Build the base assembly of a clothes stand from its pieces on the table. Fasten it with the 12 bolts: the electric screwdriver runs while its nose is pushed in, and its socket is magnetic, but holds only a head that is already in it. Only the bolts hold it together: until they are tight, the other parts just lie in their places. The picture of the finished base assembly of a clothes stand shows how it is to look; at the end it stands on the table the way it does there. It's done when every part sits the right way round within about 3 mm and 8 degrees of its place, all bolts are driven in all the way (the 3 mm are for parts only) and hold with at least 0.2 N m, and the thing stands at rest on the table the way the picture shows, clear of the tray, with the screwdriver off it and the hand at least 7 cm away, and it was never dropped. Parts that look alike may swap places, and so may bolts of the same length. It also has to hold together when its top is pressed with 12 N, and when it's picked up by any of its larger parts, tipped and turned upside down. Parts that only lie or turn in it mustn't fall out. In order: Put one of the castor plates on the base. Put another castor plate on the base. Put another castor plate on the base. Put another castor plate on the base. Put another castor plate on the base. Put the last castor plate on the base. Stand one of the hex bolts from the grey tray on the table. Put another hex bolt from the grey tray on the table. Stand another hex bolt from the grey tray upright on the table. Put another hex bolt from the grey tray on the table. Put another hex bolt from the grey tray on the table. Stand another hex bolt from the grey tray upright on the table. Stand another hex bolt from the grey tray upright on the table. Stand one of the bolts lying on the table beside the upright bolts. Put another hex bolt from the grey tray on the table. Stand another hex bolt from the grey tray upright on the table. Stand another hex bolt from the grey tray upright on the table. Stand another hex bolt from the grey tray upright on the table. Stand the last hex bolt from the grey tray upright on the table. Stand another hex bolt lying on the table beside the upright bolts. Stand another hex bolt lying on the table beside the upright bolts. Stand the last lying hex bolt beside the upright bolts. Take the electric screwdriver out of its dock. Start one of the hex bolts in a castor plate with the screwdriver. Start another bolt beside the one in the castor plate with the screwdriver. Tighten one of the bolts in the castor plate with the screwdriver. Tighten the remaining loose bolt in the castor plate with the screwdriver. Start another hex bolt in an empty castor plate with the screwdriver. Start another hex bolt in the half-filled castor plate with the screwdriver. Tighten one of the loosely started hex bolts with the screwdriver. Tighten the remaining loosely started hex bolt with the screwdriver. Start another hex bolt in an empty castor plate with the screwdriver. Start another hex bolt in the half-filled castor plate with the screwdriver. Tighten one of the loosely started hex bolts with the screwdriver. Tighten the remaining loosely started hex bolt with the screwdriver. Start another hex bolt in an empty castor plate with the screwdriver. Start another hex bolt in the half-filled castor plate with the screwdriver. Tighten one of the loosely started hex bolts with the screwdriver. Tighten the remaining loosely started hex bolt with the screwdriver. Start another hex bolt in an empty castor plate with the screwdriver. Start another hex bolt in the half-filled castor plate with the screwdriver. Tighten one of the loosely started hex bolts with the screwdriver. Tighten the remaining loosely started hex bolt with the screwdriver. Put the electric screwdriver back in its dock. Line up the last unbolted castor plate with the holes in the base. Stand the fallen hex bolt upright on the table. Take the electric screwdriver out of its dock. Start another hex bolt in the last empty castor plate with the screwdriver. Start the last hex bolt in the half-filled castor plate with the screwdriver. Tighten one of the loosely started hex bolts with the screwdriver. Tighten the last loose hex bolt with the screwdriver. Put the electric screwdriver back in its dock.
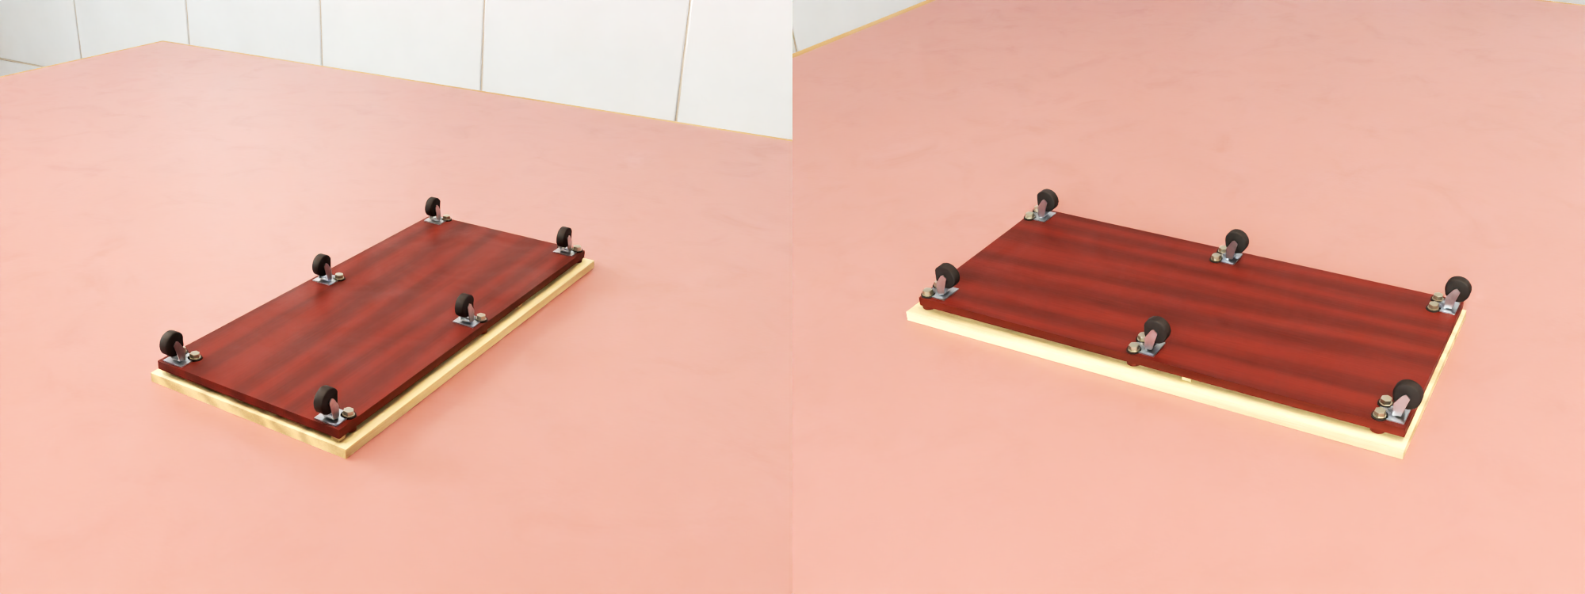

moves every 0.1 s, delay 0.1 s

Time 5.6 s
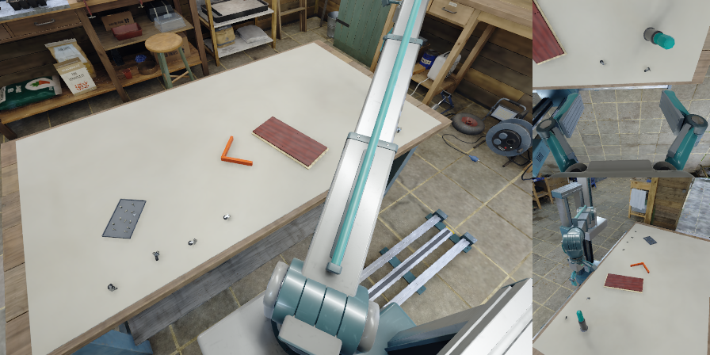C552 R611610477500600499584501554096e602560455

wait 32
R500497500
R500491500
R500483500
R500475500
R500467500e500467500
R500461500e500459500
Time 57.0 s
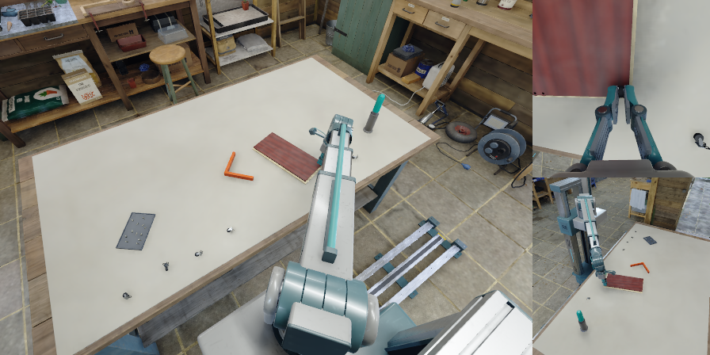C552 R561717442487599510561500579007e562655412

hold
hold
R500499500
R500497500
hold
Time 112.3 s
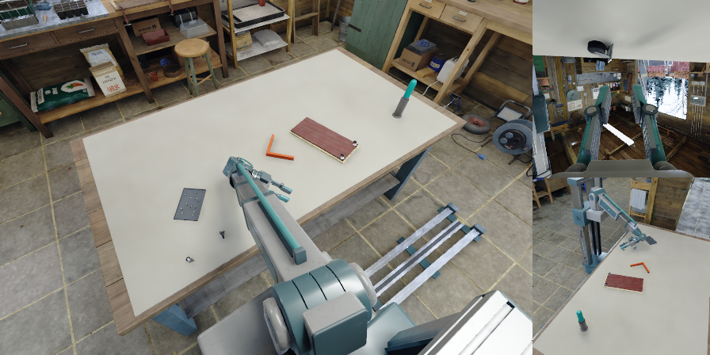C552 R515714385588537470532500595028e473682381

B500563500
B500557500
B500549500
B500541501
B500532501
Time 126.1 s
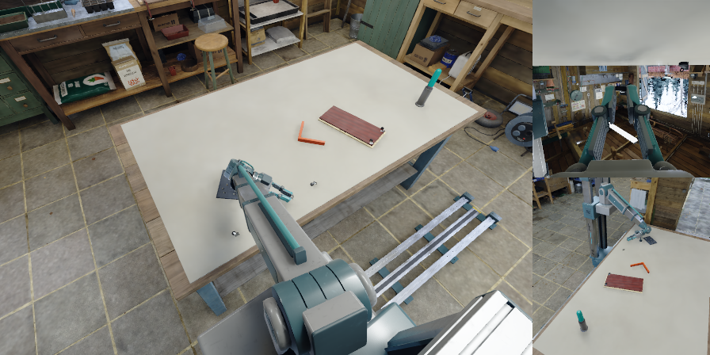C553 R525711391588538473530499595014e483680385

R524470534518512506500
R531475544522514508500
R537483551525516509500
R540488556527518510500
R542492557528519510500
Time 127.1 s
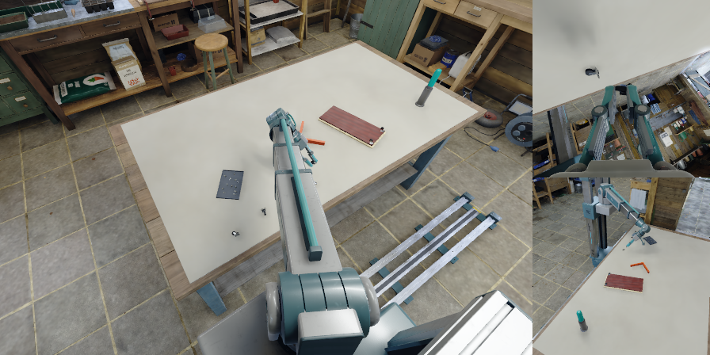C554 R546706424560576476573459555014e511659411

R543499560533522512500
R542500561533522512500
R542501560533522513500
R542501559533522513500
R543502558533521512500
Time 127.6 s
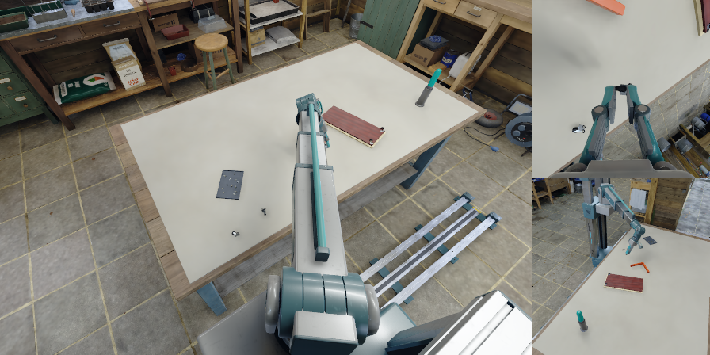C554 R563706447542591499590458510014e535651422

R544502559532521511500
R544502559531520511500
R543503560529519511500
R543504559527518510500
R542506555525516509500
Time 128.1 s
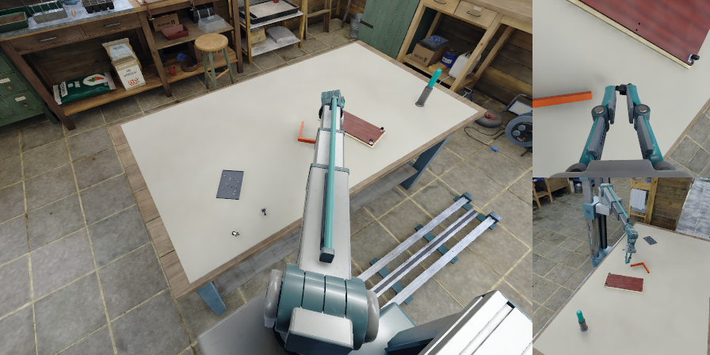C554 R580708470532591527593477470014e555652430

R538510548522514508500
R531516539519512507500
R522521530515509505500
R514523519510506503500
R507520511506504502500
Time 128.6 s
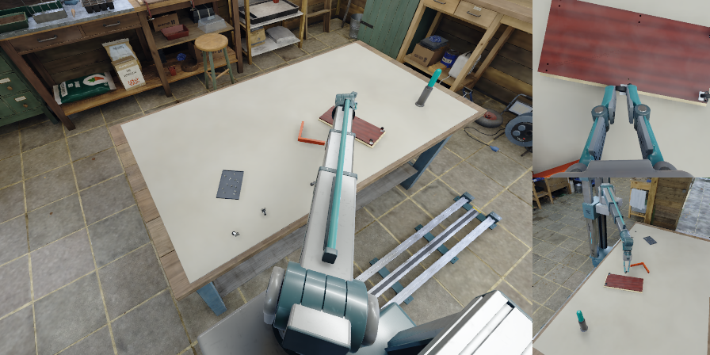C554 R594713487529584545587497450014e570659437

R503514504
hold
hold
hold
hold
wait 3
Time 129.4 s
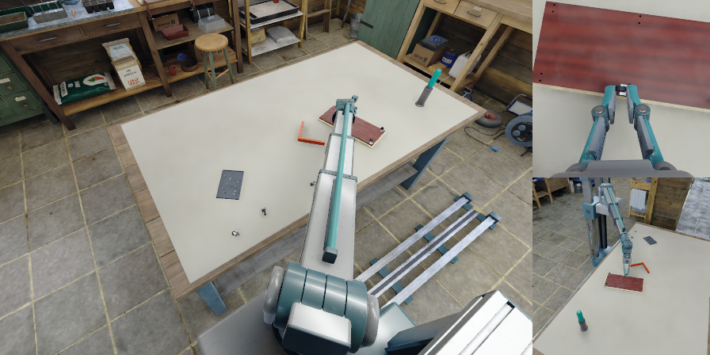C554 R595717489529583548585500448014e571665438

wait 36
R500501500
R500505501501500500500
R499509502502501499500
R499511502503501499500
R499509501
hold
hold
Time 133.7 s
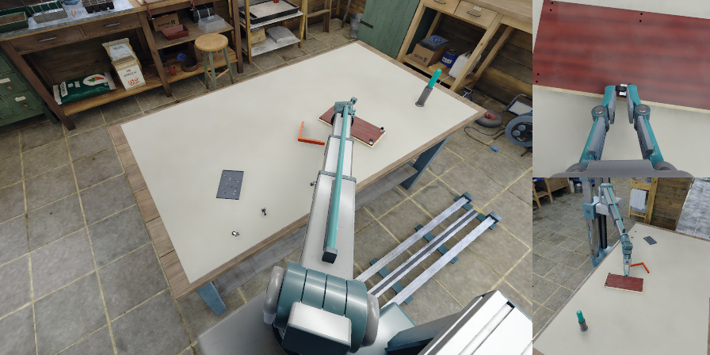C554 R595720490531581549585500447014e571668438

R500501500
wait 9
R500501500
R500504500
R500506500
R500506500
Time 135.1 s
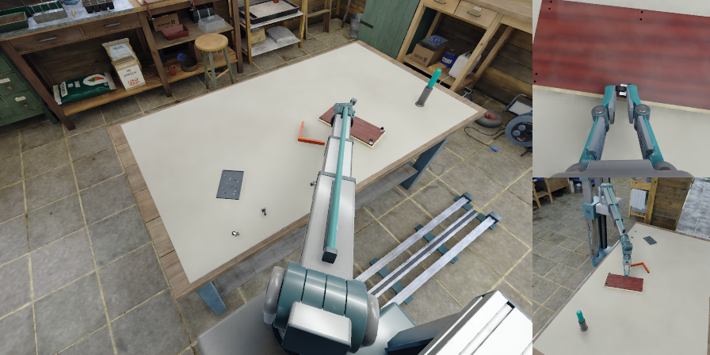C554 R595721490531581550585500447014e571669438

R500500500
hold
hold
hold
hold
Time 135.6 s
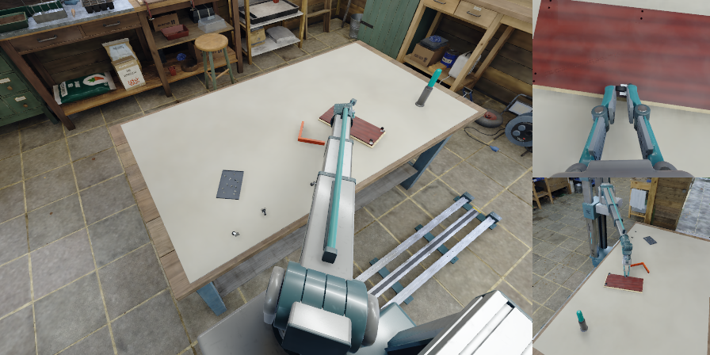C554 R595721490531581550585500447014e571669438

hold
hold
R500500500500500500514
R500500500500500500510
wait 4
R500500500500500500506
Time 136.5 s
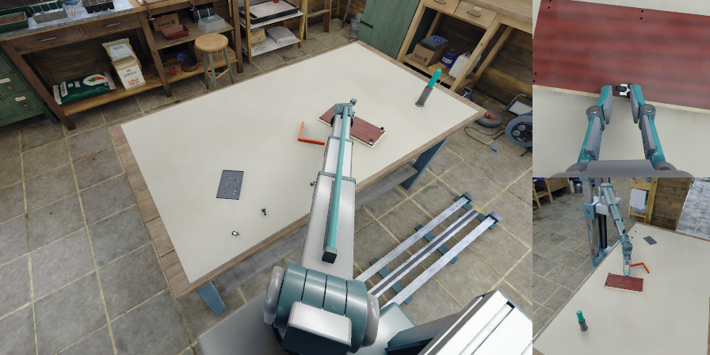C553 R600715495530581550585500448024e576663443

R500498500
R500496500
R501492500
R501488500
R501488500
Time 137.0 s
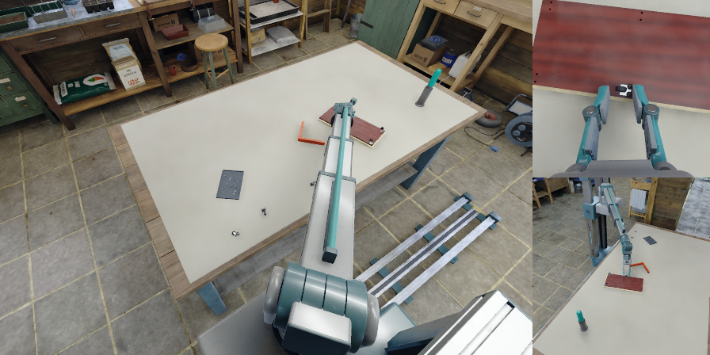C554 R595720490531581550585500447030e571668438

hold
R500496500
hold
hold
hold
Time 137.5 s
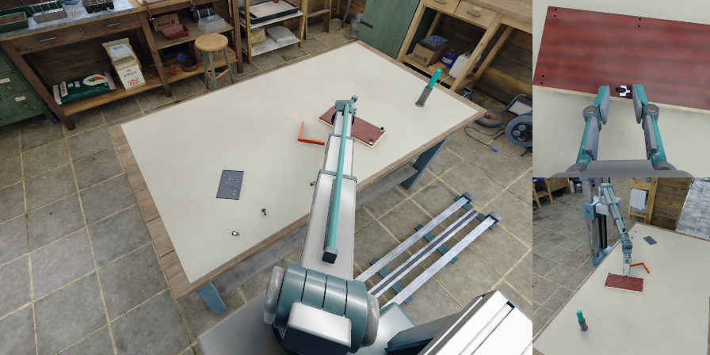C554 R595717490531581550585500447030e571665438

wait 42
R499498499
R497494495498498498500
R493490488496495495500
R488491479493490490500
R483494470489486485500
R479497461485481480500
